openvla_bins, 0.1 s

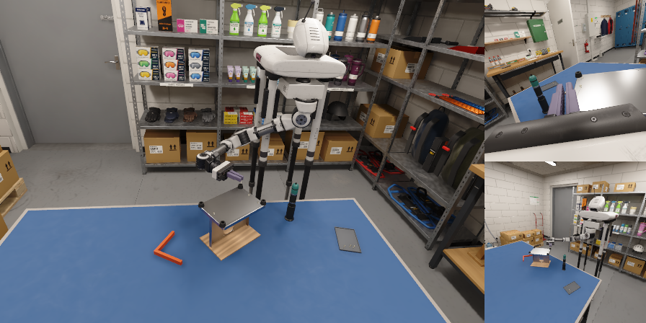R -11 76 1276, 83 35 -44, -55 38 -74, 5. Base. Camera 1700, 7 -86 -50

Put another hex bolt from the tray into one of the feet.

127 131 129 128 128 128 0 128 128 128
